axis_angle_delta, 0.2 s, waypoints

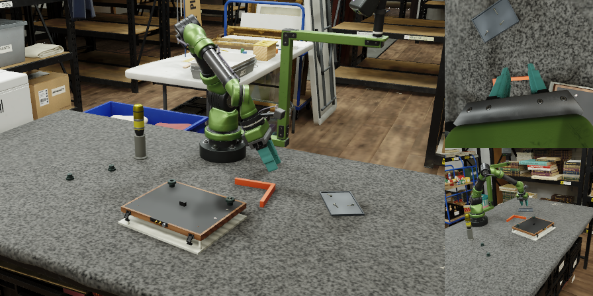R 292 306 135, -8 46 -88, 98 18 0, 38. Camera 1615 794 731, -84 -41 -36, -44 90 1

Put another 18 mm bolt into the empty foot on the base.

position: -1.1 2.6 -0.1; rotation: 0.57 0.01 -0.82 9.1
